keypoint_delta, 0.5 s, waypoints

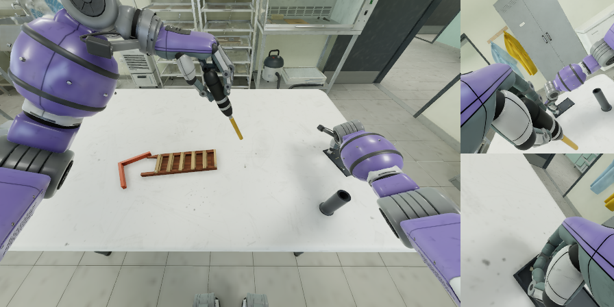R 463 533 463, 3 100 2, 75 -4 66, 0, tips 17 38 106, 19 51 108, 7 44 68, -10 41 61. L -25 170 321, 42 91 2, -90 42 -10, 22, tips 15 -25 125, 24 -62 125, 6 -61 126, -10 -43 56. Base. Head 0 50. Camera 1307, 0 77 64, 100 0 0

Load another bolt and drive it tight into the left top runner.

R500485496491500504497500510t501502499i500499499m500500501r500500501 L500499500513494501486507498t502477493i498510496m500512494r500500500
